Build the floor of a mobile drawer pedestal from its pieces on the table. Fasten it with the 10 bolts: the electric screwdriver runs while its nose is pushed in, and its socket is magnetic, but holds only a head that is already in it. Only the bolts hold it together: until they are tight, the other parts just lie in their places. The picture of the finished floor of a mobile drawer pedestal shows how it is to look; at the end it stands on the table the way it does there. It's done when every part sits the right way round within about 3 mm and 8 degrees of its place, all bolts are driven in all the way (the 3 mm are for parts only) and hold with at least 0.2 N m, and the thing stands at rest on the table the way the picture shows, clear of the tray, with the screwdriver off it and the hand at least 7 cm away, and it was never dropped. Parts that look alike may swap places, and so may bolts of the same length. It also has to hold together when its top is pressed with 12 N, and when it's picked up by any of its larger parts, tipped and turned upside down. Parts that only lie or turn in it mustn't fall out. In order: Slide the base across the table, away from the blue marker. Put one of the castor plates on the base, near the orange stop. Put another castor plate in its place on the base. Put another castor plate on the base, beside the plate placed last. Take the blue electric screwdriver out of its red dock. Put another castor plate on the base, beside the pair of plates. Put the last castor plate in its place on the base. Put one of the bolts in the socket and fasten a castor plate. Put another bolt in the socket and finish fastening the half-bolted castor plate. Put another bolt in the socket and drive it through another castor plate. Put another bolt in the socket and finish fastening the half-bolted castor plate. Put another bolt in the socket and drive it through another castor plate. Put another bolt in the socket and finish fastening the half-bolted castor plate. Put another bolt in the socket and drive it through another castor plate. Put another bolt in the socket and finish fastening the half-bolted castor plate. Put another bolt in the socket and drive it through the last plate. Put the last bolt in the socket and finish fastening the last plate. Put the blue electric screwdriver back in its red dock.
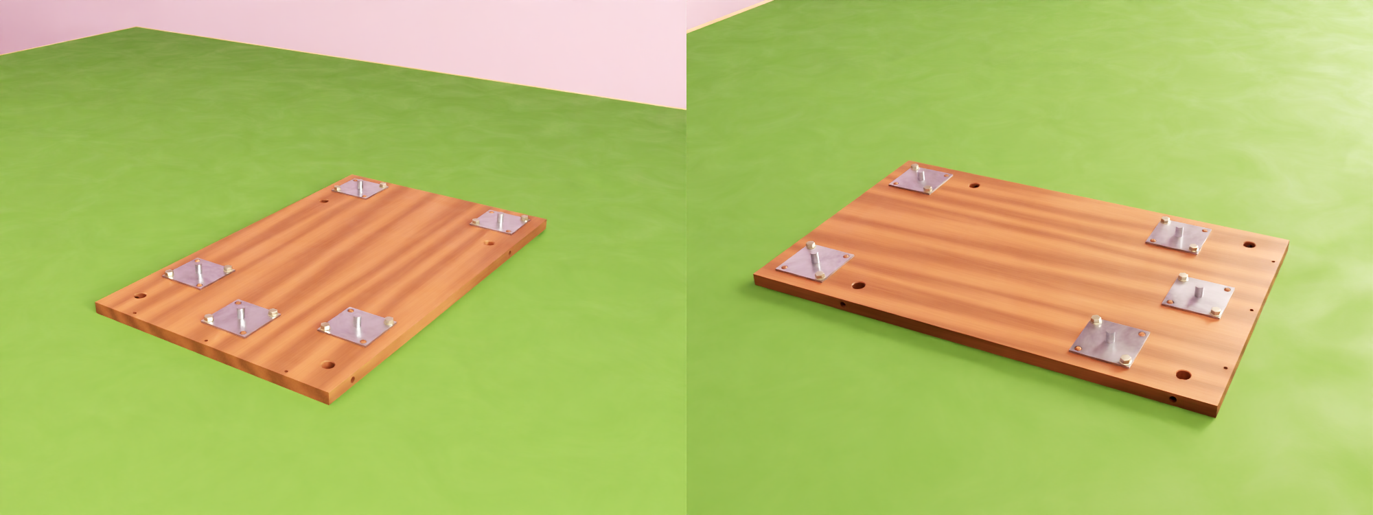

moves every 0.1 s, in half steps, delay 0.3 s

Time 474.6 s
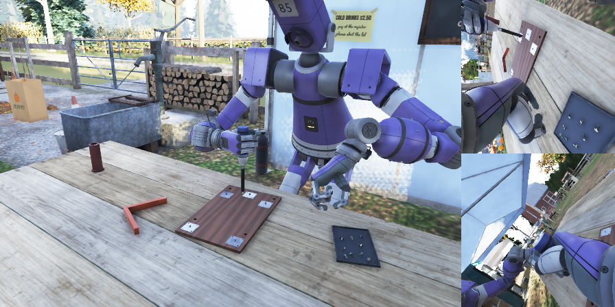C521 R526575481600496502502497400000t535565602i520538567m505537567r490534561e485599576 L565606426505576435590469471004t517467606i518439608m506457574r490460566e654576458

L528510477533440510500
L532512476531444520500
L537516474530448530500
Rr500510492 L540516477523454540500e554510548
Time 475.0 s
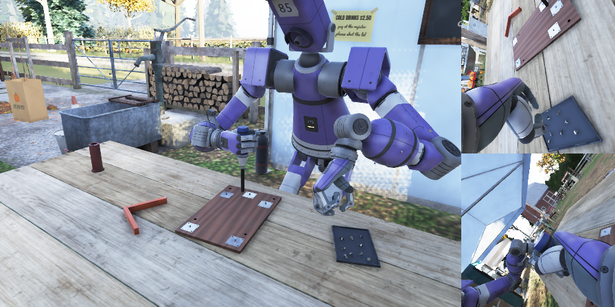C521 R526575481600496502502497400000t535565602i520538567m506537567r490534561e485599576 L570608423535585462594466510004t517467606i518439608m506457574r490460566e644582455

Rt499503499 L540516480516460544500
L535514482509468540500
L527512484504478533500
L517506491501486521500
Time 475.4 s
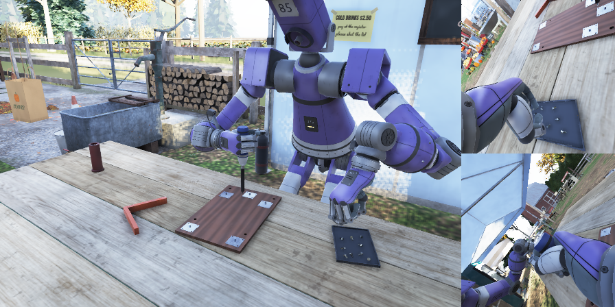C521 R526575481600496502502497400000t535565602i520538567m506537567r490534561e485599576 L577611420525597493590480539004t517467606i518439608m506457574r490460566e650584461

L508504497500494511500
Rr499510493 L503502500500498503500
Rm500507491
Rt499503497
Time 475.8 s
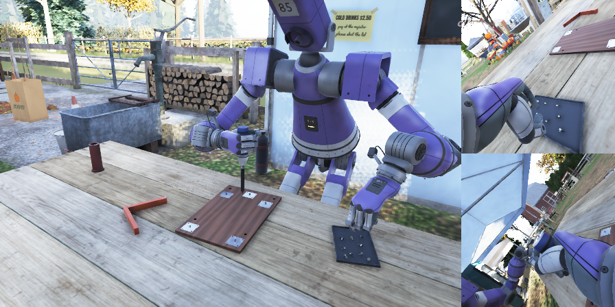C521 R526575481600496502502497400000t535565602i520538567m506537567r491534561e485599576 L581614417503600500585497553004t517467606i518439608m506457574r490460566e658586471

hold
Rr498510493
hold
hold
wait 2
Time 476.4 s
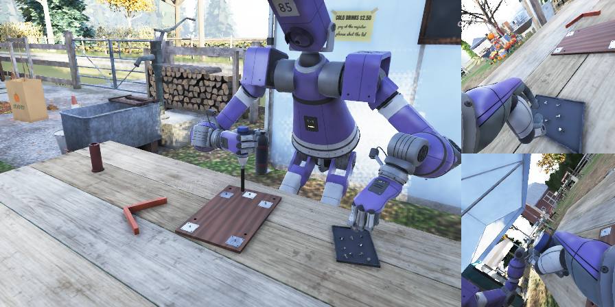C521 R526575481600496502502497400000t535566601i520538567m506538567r490534561e485599576 L582614417500600501584499555004t517467606i518439608m506457574r490460566e659587472

Rt499503499
hold
Rm500506491r499510492
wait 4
R504500501
R508502503
R510504504r500510493
R508504503
R506504500
